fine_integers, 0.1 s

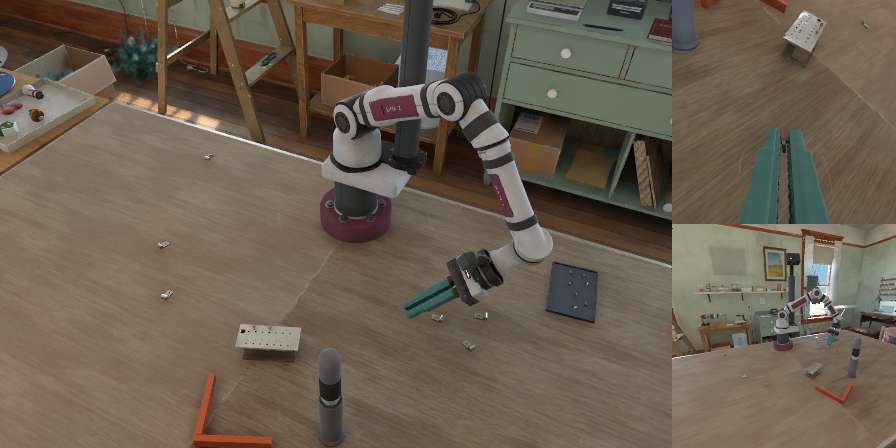R 282 249 858, 42 -69 -60, -73 -65 23, 6. Camera 989 458 1718, -66 -34 -67, -45 89 -1
28201,24872,85840,22437,-8570,9527,591

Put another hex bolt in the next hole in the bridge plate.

30953,19993,85769,20431,-9715,11158,8
